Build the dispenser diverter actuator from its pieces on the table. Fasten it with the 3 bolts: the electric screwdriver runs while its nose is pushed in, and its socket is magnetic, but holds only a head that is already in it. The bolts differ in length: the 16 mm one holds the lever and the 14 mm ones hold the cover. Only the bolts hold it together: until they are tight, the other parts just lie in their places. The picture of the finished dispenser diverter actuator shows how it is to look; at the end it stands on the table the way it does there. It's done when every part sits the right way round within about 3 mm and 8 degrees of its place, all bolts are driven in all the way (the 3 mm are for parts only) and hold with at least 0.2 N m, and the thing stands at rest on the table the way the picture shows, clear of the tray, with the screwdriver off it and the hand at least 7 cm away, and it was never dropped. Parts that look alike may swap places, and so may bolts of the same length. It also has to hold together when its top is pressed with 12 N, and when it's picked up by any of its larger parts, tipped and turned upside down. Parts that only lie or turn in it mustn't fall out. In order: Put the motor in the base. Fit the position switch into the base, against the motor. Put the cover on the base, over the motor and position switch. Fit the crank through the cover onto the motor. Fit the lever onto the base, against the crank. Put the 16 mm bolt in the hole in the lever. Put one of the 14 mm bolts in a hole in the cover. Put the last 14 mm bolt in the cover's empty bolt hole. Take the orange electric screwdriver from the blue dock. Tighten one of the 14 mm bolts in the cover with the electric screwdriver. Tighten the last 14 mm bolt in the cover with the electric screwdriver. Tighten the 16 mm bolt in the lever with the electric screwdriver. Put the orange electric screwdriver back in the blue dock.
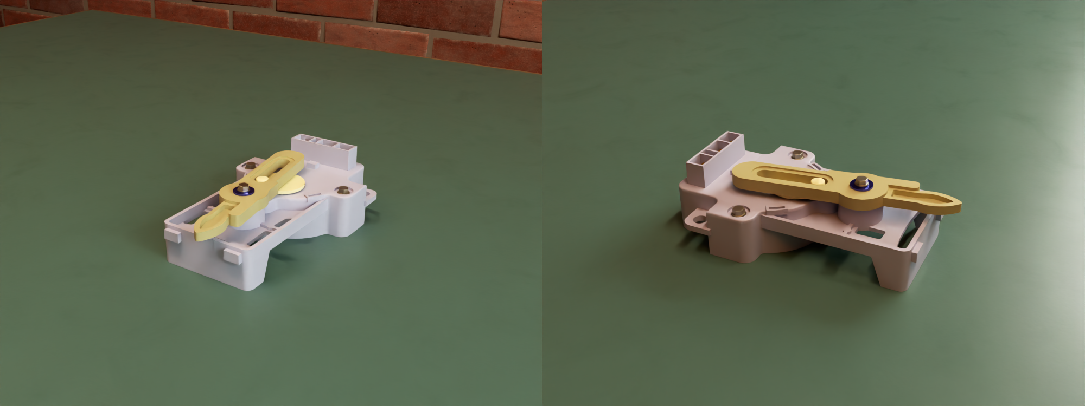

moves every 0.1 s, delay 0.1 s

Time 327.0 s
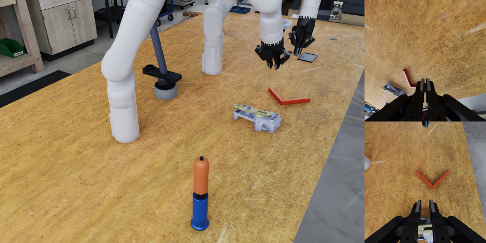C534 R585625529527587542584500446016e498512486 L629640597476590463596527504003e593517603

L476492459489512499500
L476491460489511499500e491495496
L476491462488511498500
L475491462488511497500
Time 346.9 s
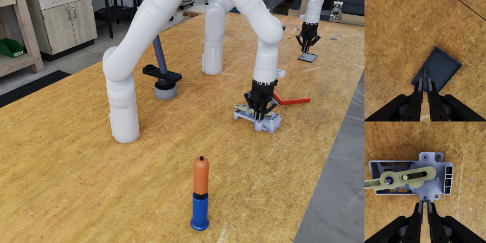C534 R568660494501600501577500436008e513523498 L665663664500600500600500495008e619538620

R501501500
R502500499
R502500500
R501500501
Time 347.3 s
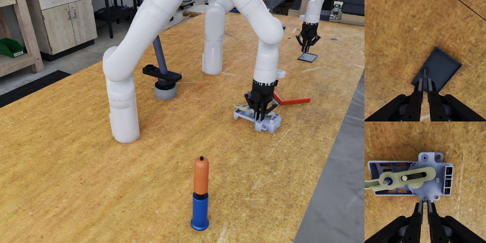C534 R568660494501600501577500436008e513523499 L665663664500600500600500495008e619538620

R499500502
R498500501
R499500499
R501500498
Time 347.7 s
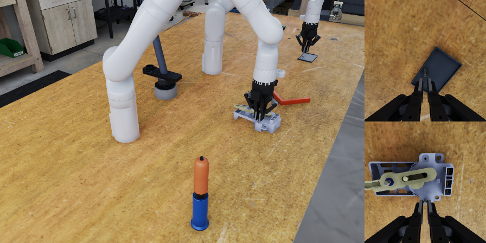C534 R568660494501600501577500436008e513523499 L665663664500600500600500495008e619538620

R502500500
R502501502
R499501502
hold
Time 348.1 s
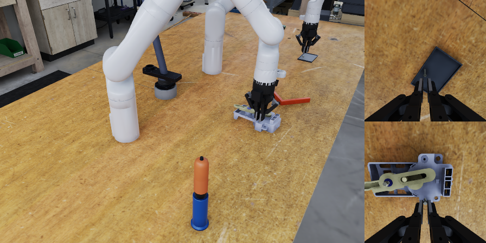C534 R568661494501600501577500436008e514523499 L665663664500600500600500495008e619538620

R499500499
R500501498
R501502499
hold
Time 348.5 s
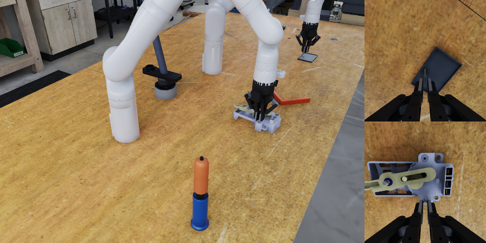C534 R568661494501600501577500436008e514523499 L665663664500600500600500495008e619538620

R500502500
hold
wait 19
R500501501
R500499501
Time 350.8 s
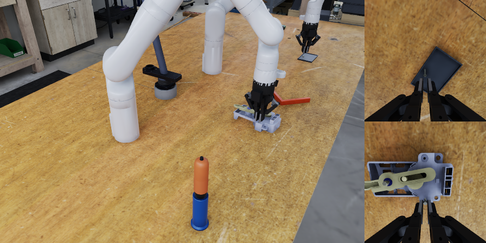C534 R568661494501600501577500436008e514523499 L665663664500600500600500495008e619538620

R500497501
R500494500
R500493500
R500495500
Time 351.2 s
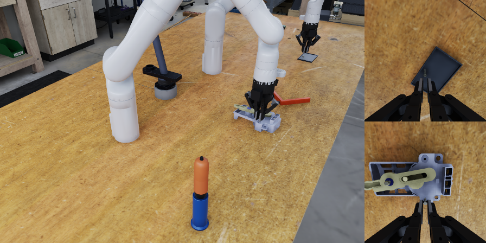C534 R568660494501600501577500436008e513523499 L665663664500600500600500495008e619538620

hold
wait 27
R500501500
hold
R500502500499500500500
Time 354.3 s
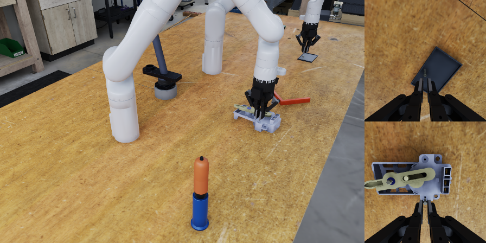C534 R568658494501600501577500436008e512522499 L665663664500600500600500495008e619538620

R500503499
R499503500
R499502500
R499502500
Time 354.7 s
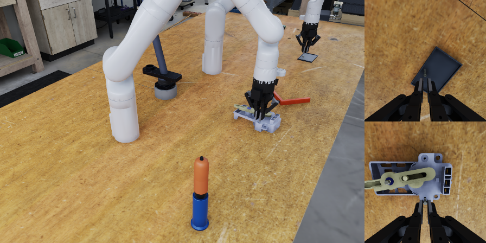C534 R568659494501600500577499436008e513523499 L665663664500600500600500495008e619538620

R499503500
hold
R500501500
R501501499
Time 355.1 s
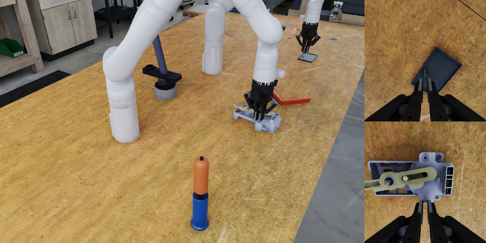C534 R568660494501600500577499436008e513523500 L665663664500600500600500495008e619538620

R502501499
R503501500
R502501502
R499501502
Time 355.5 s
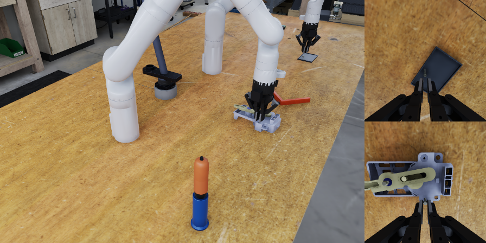C534 R568661494501600500577499436008e514523499 L665663664500600500600500495008e619538620

hold
R498502499
R500502498500500501500
R501502499
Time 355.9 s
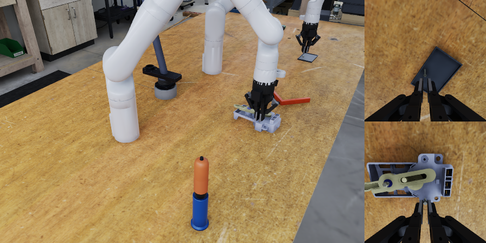C534 R568661494501600500577499436008e514523500 L665663664500600500600500495008e619538620

R501502501
hold
R499502502
R498502500
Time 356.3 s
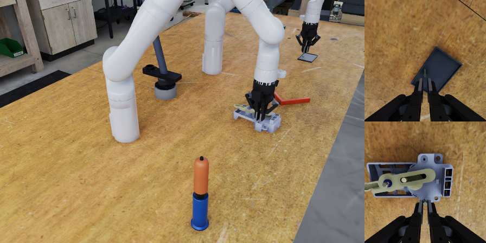C534 R569661494500600500577500436008e514524500 L665663664500600500600500495008e619538620

R498503499
hold
R499503499
R499504499
